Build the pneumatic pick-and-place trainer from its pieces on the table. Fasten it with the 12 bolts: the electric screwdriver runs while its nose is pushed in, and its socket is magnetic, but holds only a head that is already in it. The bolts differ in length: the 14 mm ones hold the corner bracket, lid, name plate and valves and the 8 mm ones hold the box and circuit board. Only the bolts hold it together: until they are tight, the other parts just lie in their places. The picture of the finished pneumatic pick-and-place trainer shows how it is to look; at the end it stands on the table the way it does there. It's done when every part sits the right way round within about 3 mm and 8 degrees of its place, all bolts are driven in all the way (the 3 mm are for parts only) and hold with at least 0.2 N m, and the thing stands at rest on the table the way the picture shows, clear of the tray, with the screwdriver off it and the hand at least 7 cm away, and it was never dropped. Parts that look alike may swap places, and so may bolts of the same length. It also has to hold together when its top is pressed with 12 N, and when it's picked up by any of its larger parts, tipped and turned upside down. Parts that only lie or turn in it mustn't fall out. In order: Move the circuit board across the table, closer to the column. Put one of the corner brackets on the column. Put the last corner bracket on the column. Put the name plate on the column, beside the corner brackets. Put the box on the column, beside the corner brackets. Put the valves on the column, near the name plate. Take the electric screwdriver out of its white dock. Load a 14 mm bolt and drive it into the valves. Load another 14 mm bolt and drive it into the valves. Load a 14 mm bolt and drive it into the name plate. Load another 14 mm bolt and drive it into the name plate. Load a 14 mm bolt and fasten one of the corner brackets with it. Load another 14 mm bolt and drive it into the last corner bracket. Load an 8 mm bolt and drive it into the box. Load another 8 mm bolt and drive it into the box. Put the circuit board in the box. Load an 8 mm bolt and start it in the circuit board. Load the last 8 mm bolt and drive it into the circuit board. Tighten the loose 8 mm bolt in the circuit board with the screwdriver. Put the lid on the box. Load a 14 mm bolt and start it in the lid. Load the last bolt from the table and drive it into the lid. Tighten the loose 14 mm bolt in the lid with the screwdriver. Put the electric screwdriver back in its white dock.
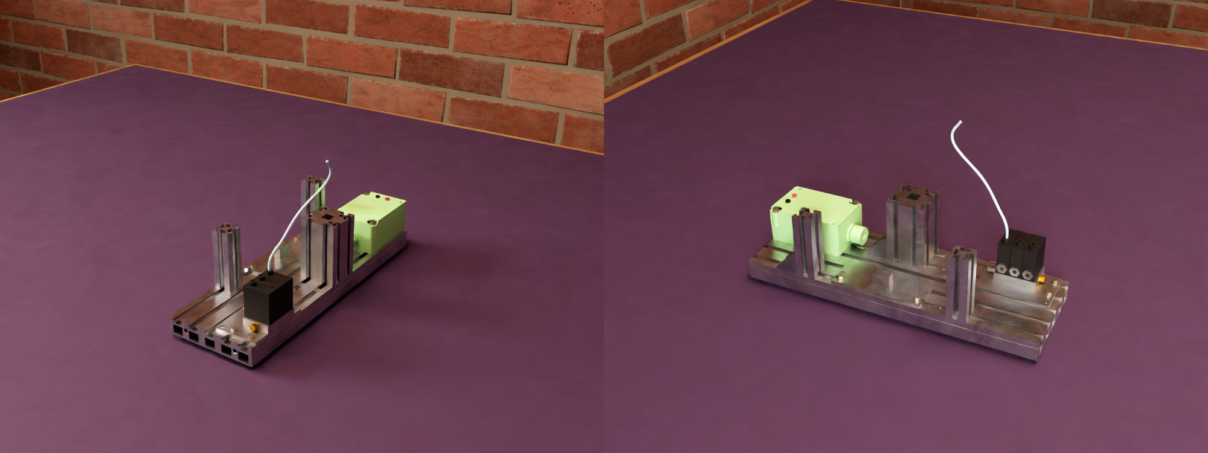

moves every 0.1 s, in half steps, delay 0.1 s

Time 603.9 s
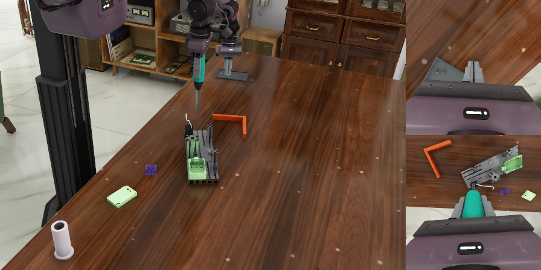C532 R499648578500600501474501403036e449555524 L532705699499595468405490471002e474589726

R498488584500524500500e529496567 L460482392465510496500
R502490570502520499500 L460478392465508496500
R502492548502514499500 L463476392464508494500
R498494528500508500500 L460478395464508494500
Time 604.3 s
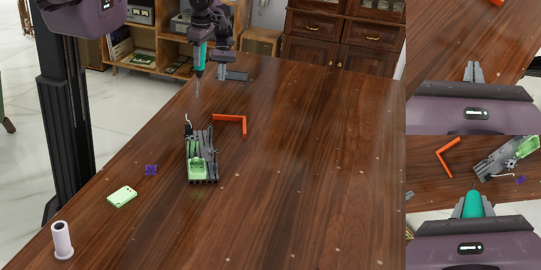C532 R499646596501600501459501409036e455553538 L524701676499583444403486482002e470588729

R498496513 L460476395464508494500
L461476396465508493500
L462478398464506492500
L461478396464506492500e520522483
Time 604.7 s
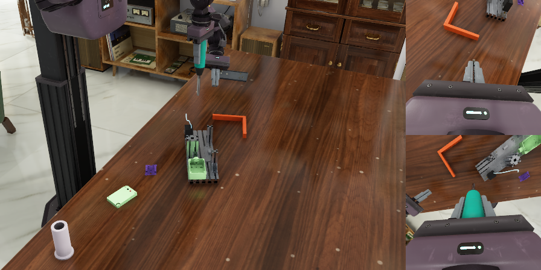C532 R499646599501600501456501410036e456553542 L516696652498565424401487491002e470590729

L462476398464506492500
L465474398464504492500
L461476399465504490500
L462476401465504490500
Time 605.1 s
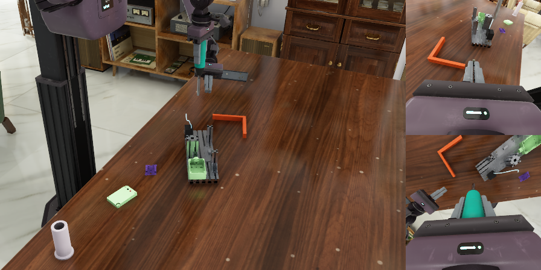C532 R499646599501600501456501410036e456554542 L508691630498542409400492498002e473596726

L464476402465502490500
L466476405468500490500
L471480414474500494500
L479484429479502494500
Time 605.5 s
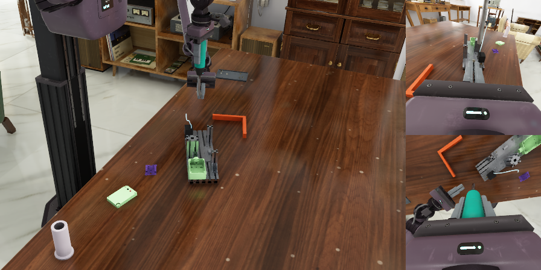C532 R499646599501600501456501410036e456554542 L501686608498518402400499501002e477608718

L487490448
L493494467
L497496484
L497496497
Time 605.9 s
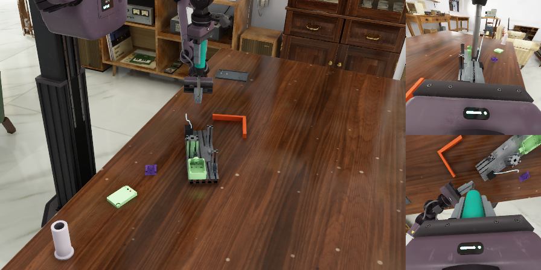C532 R499646599501600501456501410036e456554542 L499684598498511401400501502002e479614712

hold
hold
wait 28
L499496498
L499494498
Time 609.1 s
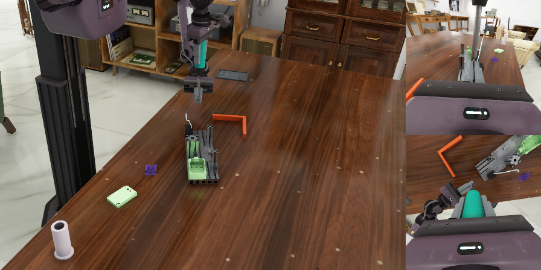C532 R499646599501600501456501410036e456554542 L499684598498511401400501502002e479614712

L499490498
L497490500
L497490500
L497492500
